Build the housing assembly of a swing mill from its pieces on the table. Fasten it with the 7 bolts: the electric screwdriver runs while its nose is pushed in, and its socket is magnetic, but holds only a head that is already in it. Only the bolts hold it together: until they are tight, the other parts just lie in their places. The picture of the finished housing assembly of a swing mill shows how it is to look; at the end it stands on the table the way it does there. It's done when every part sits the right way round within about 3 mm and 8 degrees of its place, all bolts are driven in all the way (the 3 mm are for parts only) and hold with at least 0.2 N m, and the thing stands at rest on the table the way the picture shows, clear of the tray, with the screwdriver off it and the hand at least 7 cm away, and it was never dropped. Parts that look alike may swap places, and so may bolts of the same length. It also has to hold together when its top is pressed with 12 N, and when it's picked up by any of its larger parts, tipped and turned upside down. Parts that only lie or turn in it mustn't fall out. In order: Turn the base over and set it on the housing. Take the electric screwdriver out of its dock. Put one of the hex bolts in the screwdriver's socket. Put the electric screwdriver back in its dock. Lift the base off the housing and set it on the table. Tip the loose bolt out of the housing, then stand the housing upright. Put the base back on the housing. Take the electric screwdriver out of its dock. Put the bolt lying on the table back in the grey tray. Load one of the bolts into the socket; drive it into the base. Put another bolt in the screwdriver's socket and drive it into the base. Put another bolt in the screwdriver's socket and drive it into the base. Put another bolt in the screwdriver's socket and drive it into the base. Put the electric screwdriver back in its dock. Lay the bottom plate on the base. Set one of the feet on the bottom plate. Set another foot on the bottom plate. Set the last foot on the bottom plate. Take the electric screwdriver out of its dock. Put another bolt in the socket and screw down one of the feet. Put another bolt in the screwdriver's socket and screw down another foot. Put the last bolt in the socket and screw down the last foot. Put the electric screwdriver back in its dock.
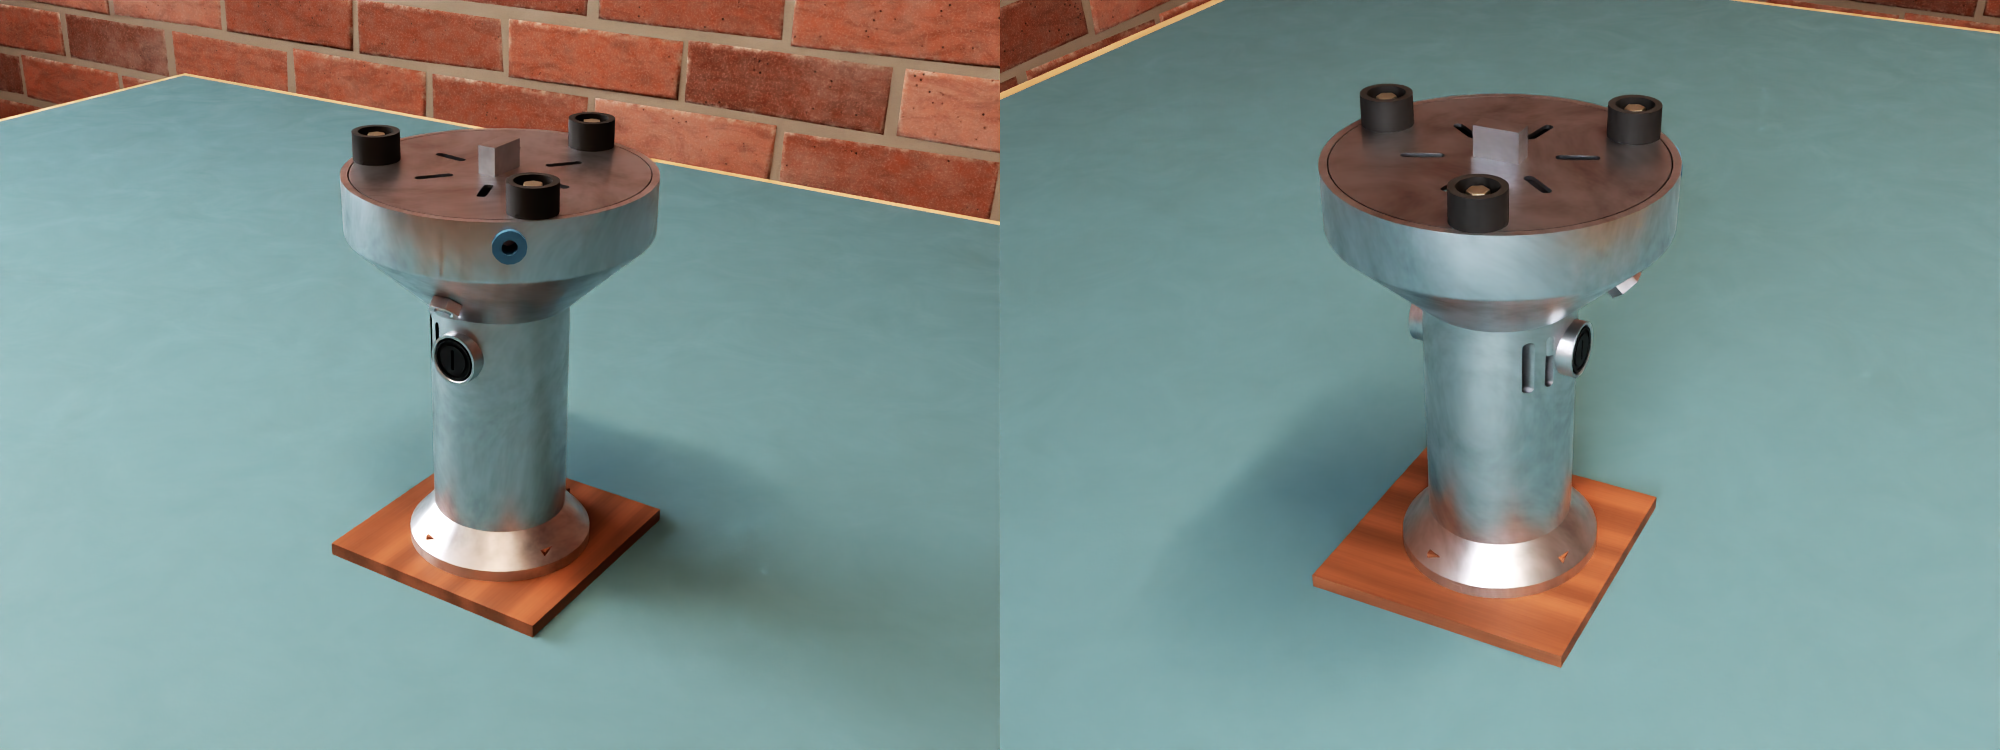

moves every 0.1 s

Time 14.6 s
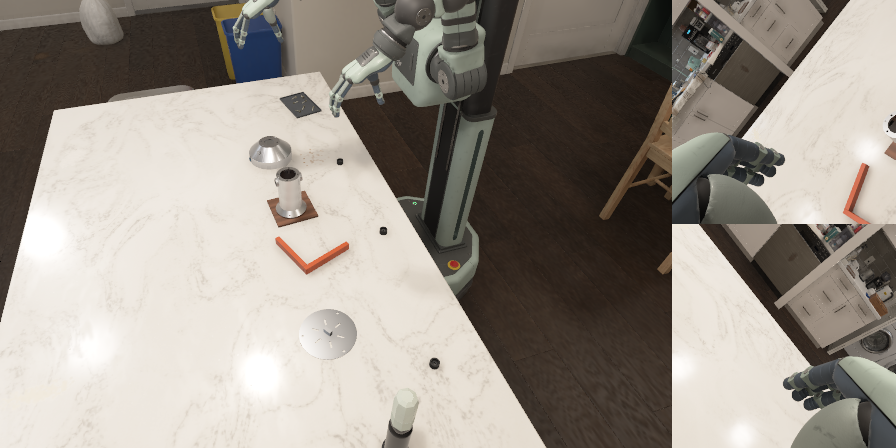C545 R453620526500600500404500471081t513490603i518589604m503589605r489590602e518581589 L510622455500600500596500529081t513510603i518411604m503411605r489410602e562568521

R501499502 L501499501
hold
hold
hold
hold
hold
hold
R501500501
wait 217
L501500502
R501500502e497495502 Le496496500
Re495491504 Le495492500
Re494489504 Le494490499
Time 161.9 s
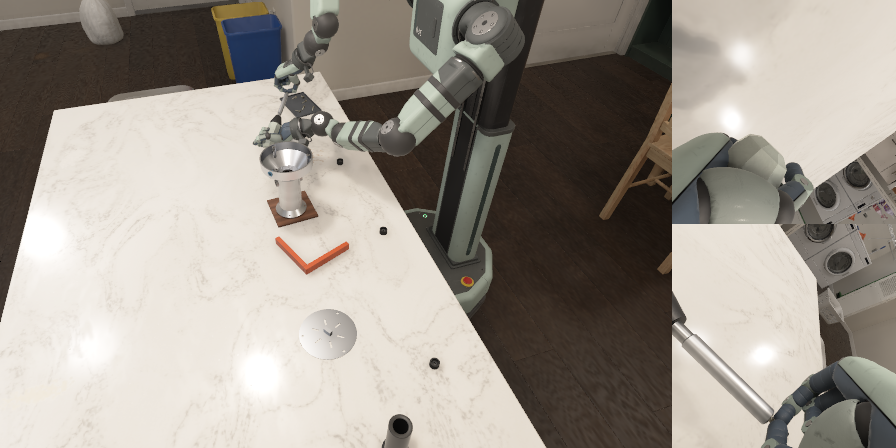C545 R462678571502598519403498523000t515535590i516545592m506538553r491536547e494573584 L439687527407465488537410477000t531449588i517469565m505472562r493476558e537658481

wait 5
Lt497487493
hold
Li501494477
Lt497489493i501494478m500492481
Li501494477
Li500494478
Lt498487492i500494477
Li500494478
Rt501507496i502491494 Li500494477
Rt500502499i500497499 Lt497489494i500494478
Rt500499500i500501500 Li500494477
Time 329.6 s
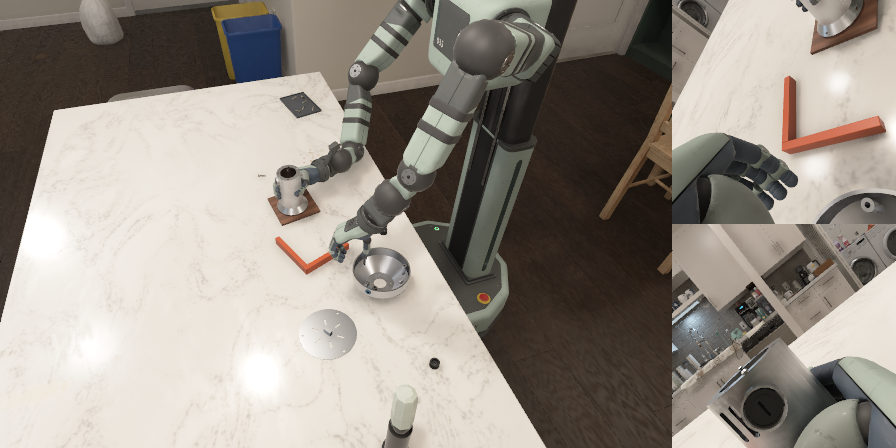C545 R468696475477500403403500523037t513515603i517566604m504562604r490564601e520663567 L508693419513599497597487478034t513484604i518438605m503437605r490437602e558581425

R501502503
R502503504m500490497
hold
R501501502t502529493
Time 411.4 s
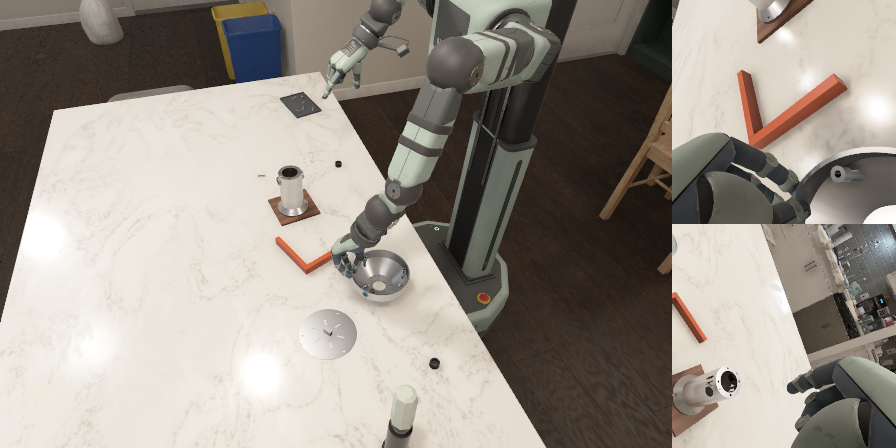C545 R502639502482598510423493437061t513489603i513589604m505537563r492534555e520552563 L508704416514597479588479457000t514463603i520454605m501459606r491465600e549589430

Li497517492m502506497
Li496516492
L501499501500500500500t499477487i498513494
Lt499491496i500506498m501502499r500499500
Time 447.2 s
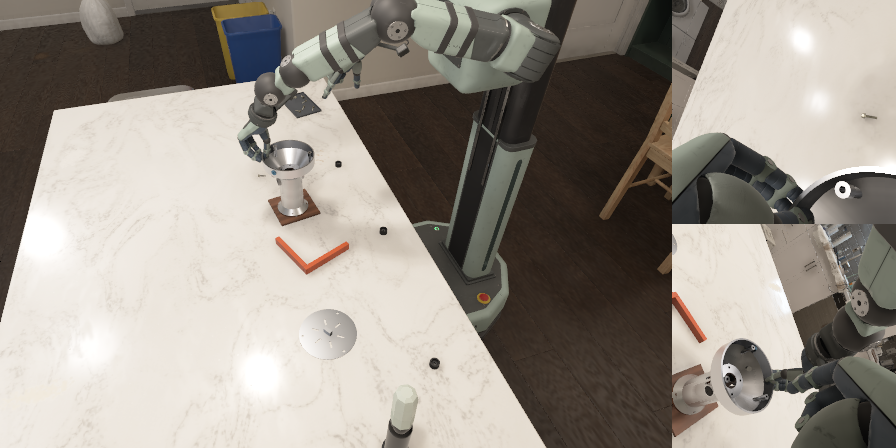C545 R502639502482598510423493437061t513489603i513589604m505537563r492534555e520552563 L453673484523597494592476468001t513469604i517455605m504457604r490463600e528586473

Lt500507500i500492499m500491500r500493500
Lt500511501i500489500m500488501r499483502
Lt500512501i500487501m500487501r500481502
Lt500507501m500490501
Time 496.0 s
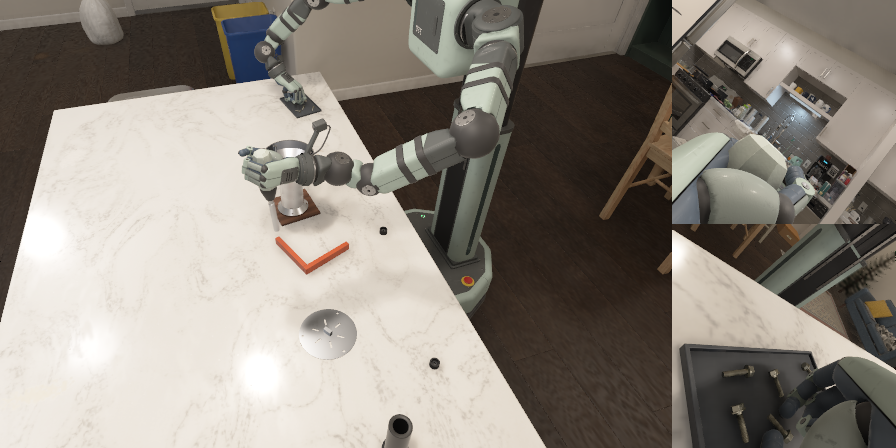C545 R462716619501600494588496453006t515527590i515553591m506537560r492534554e486624625 L452636430406485532529517594000t530451589i517469566m505471563r492475559e565624433

hold
Rm500500501r500500501
hold
hold
hold
Lr500491478
hold
Li500494477
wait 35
Li499494477
Lm501493477r500491478
hold
hold
hold
hold
hold
hold
Li500494477
hold
hold
hold
hold
hold
L500498502m500493477
R501497500 L496497508
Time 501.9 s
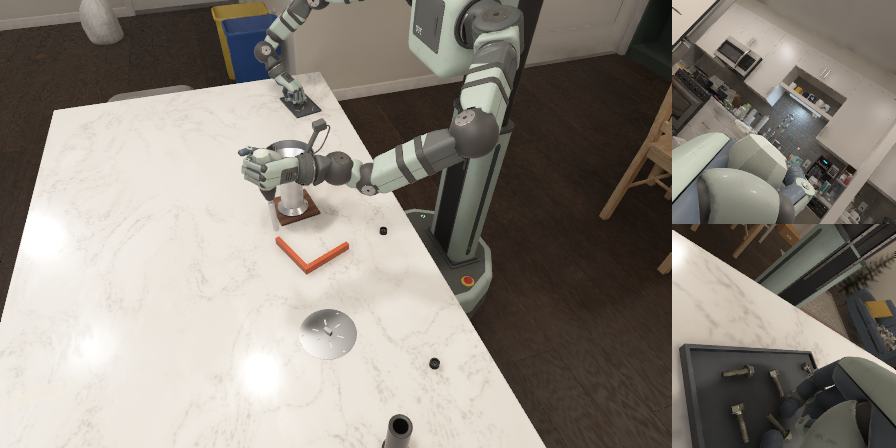C545 R462716619501600494588496453006t515526590i515553591m506537562r492534555e486624625 L452636430406485532529517594000t530451589i517469566m505471563r493475560e564624433

R501495500 L491496515501500499500
R501495500 L484494524502501499500
R501495500t499499500 L480492531502501499500
R502494501t499502499i500498499 L478493536504502499500
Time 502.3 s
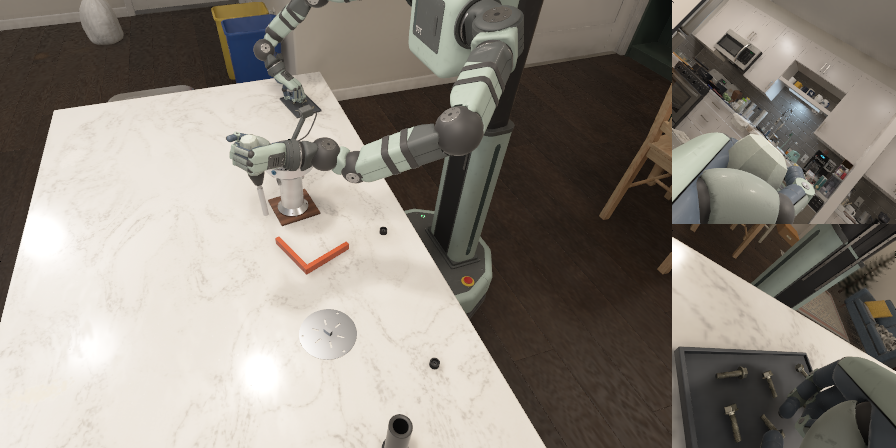C545 R462714619501600494588496453006t515526590i515553591m506537562r492534555e486623624 L444633441407485533531513594000t530451589i517469566m505471563r493475559e558624435

R503492501t500505498i501495498m500500498r500500498 L478495540507503499500
R504491499500502500500t501510496i502490496m500500497 L479499543509503498500
R505491498t502514494i503487494r500500497 L480502545511503497500e476509519
R506491499500502500500t501510496i501491496m500500497 L482503547514504497500
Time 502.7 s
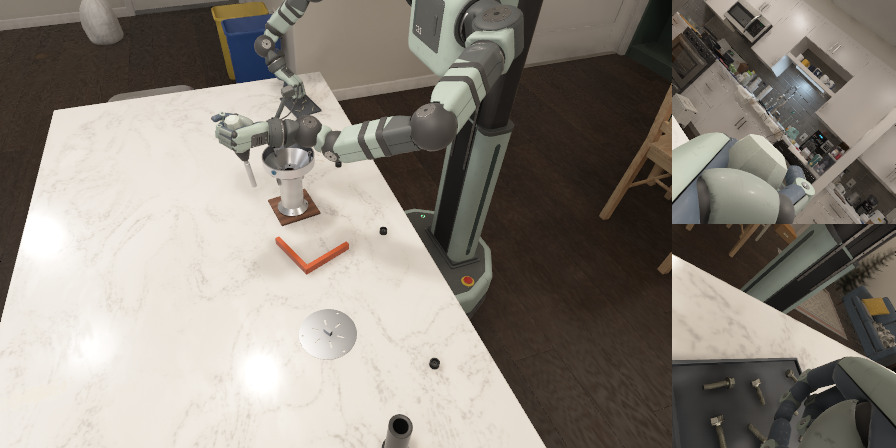C545 R463711618501600494587496451000t516535587i519544588m506537560r492534553e485618624 L434634461408482535536498593000t530451589i517469566m504471563r493475559e548627442

R508491499500503500500t499493504i498507504m500500503r500500502 L485506547515505497500
R508490498500504500500 L487508548517505496500
R508489498500503500500 L489512548519504495500
R508490498500503500500i499503501 L491515549520504495500e484518526
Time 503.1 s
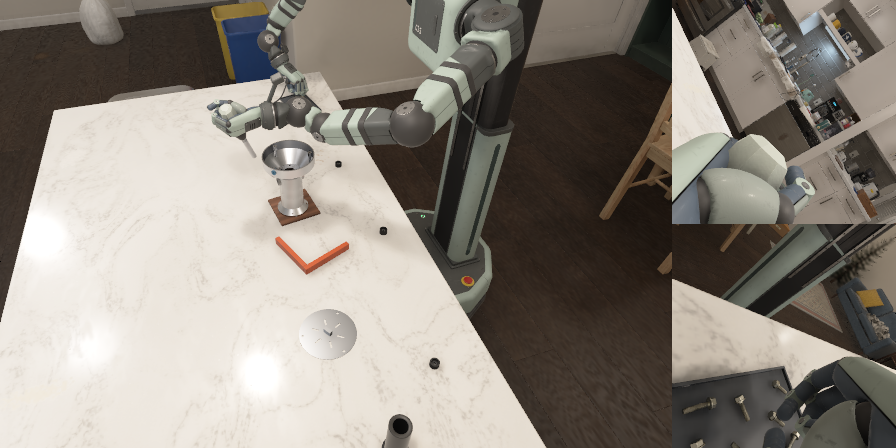C545 R465707618501600494584496446003t515529590i516551592m506536562r492534555e483612621 L427639482409476535541471586000t530451589i517469566m504472563r493475559e539631452

R508491499500503500500 L494518548521504495500
R507491499500503500500 L497520545522503494500
R506492499500503500500 L499520541523502493500
R506498499500502500500 L502522539524502492500
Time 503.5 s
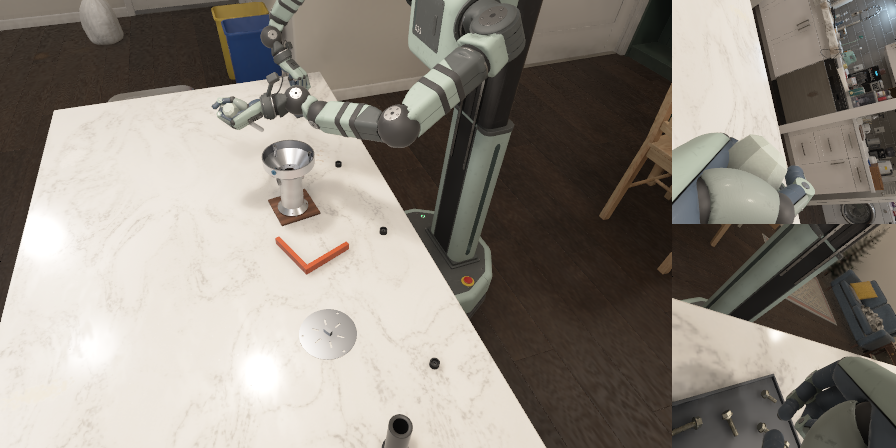C545 R467704618501600494582496442004t514528591i515552592m506537563r492534555e483607620 L425648502409473530541440568000t530451589i517470566m504472563r493475559e534640463

R505503498 L504523538524501492500
R504505498500501500500 L505525538524500492500
R502505499 L507528540524500491500
R501505500 L508529539523499491500e504524534
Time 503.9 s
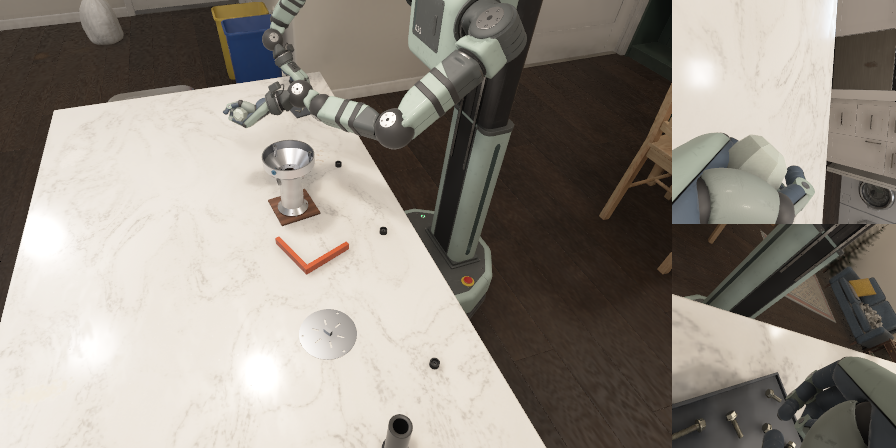C545 R468706618501600493581496442004t514528591i515552592m506537563r492534555e483608620 L427661519406474520532415541000t530451589i517470566m504472563r493475559e534649475

R502504499 L508531538523498491500
R502504499 L509532535522497490500i499494477
R501504499 L510531531521497490500
R502503500 L509529527518497491500
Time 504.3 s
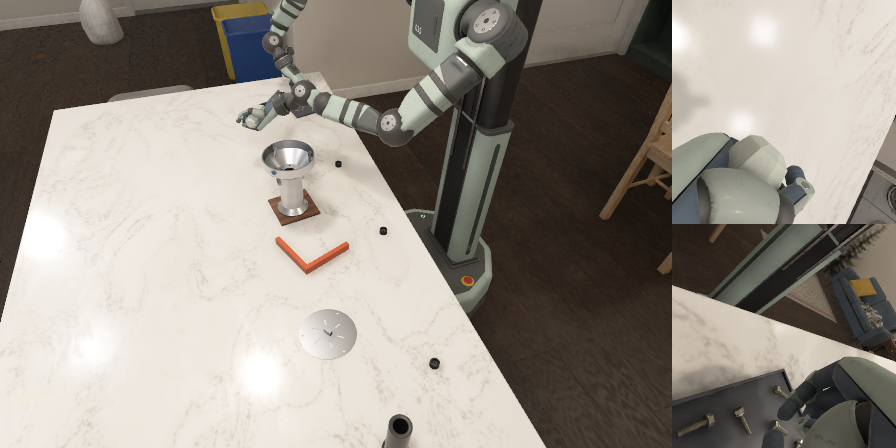C545 R468709618501600493581496442004t514528591i515552592m506537563r492534555e483611620 L429674532402481510520403515000t530451589i516470566m504472563r493475559e536658490

R502503500 L508526523515497491500
R501502499 L507521519513498493500
R502502499 L506517515511499494500i500494477
R502501499 L504511510508499495500
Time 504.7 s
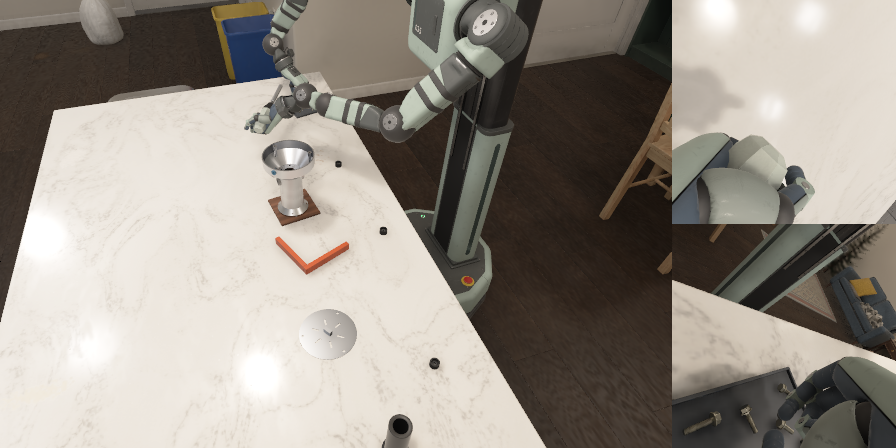C545 R468710618501600493581496442004t514528591i515552592m506537563r492534555e483613621 L432685541400491503509401494000t530451589i516470566m504472563r493475559e539661499

R502501499 L503506508505499497500
L502502504503499498500
Lt498489494
hold
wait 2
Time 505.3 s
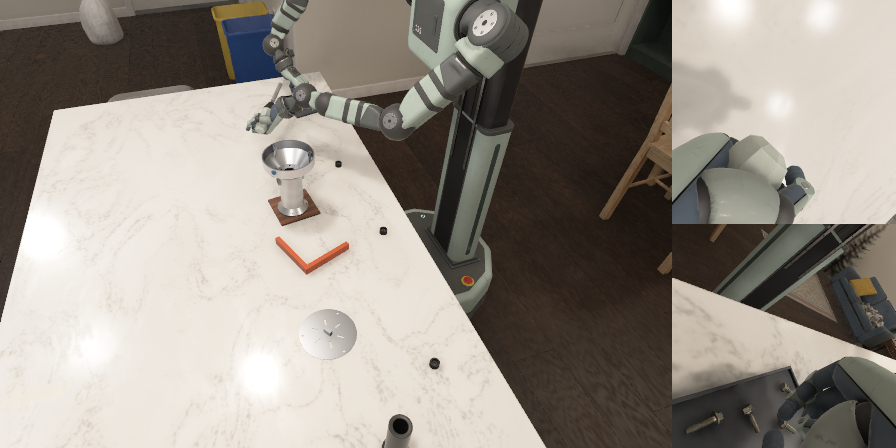C545 R468711618501600493581496442004t514528591i515552592m506537563r492534555e483613621 L432687543400493502507401491000t530451589i516470566m505472563r493475559e539661501

hold
Lm501493478
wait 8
Lt499489494i501494477
R503501500 Lr499491478
R505504502500499501500
R506506503
R506506502500499500500 Li500494477
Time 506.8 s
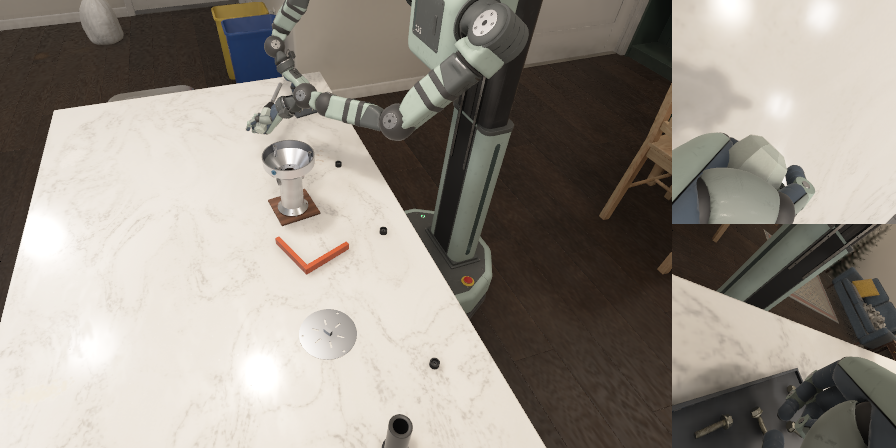C545 R469712618500600493582496442004t514528591i515552592m506537563r492534555e483615621 L432687543400493502507401491000t531451589i517470566m505472563r492476559e539661501

R505506501
R504505500
R502503499
Lt498489493
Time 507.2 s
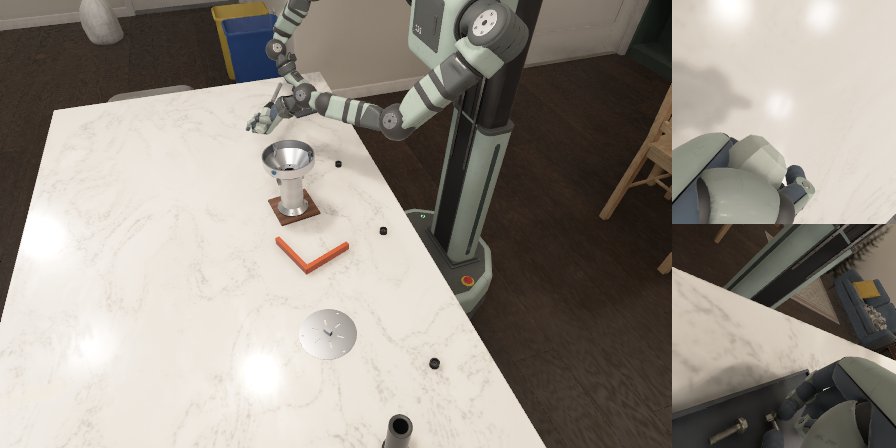C545 R470716619500600493582496443004t514528591i515552592m506537563r492534555e484617621 L432687543400493502507401491000t531451589i517470566m505472563r492476559e539661501

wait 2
Li499494477r500490478
hold
R502499500 Lm500493478
hold
R502500499
R502500499
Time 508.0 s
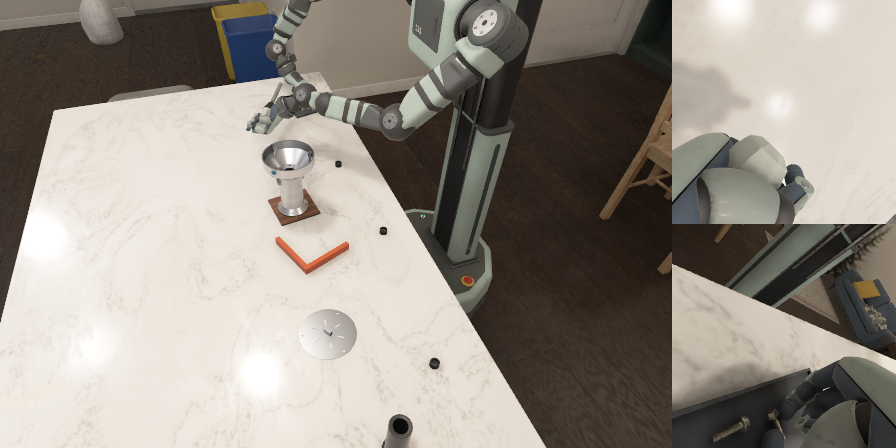C545 R470716619500600493582496443004t514528590i515551592m506537563r492534555e484617622 L432687543400493502507401491000t530450588i516470566m504472563r493476559e539661501

R502500499
Li500494477
Rt500502500
Rt500504499i500497499m500500499r500500499
Rt501507498i501495498m500500497r500500497
Rt501506497i501494497
Rt501505498m500500497
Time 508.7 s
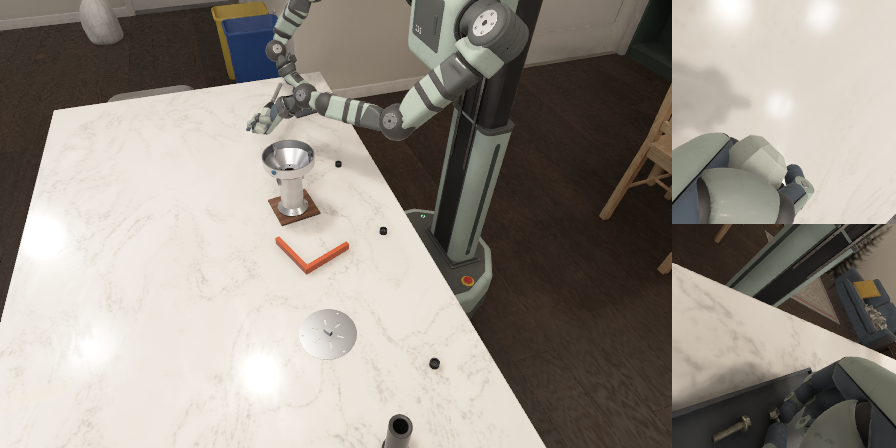C545 R470716619500600493582496443000t515532589i516548590m506537561r492534554e484618622 L432687543400493502507401491000t530450588i517470566m504472563r493476559e539661501

Rt500501500i500499500m500500497r500500498
R502499499t500502500i500498500r500500498
R502500499t500502499m500500497r500500498 L502499499
Rt500504499i500496499r500500498
